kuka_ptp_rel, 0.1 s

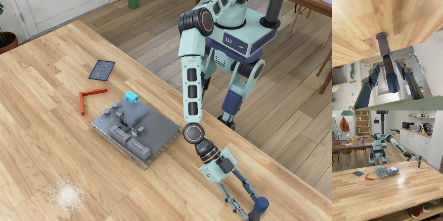R joints -13 80 31 58 51 36 -117, 583 539 896, 0 87 -50, -100 0 1, 58. Torso joints 431. Base. Camera 1018 629 1765, -45 -47 -75, -72 69 0

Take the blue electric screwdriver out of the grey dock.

PTP_REL {A1 -0.95, A2 0.91, A3 -0.27, A4 -1.72, A5 -0.27, A6 0.31, A7 0.76}
GRIP(46.6)
